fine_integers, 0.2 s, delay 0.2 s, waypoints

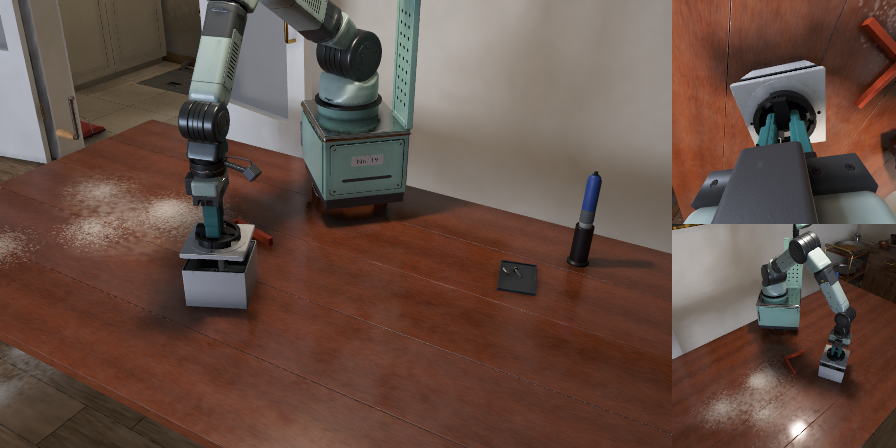R 363 319 148, -1 -1 -100, -31 -95 1, 19. Camera 419 1519 820, -21 -85 -49, -97 24 1
36271,31899,14814,30896,-4886,-101,1941

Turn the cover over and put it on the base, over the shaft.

36264,31969,14515,30895,-5061,-64,29
